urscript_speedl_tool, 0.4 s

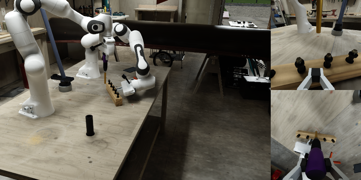R -198 436 1541, -4 100 -3, -48 0 88, 34. L -118 682 1543, -97 19 -15, -15 0 99, 0. Camera 1511, 1 40 92, 100 -2 0

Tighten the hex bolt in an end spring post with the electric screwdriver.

speedl(in_tool([-0.109, 0.192, 0.009, 0.01, -0.06, 0.32]), a=5) # right
rq_move(177) # right
speedl(in_tool([0.000, 0.000, 0.000, 0.00, 0.00, 0.00]), a=5) # left
rq_move(255) # left
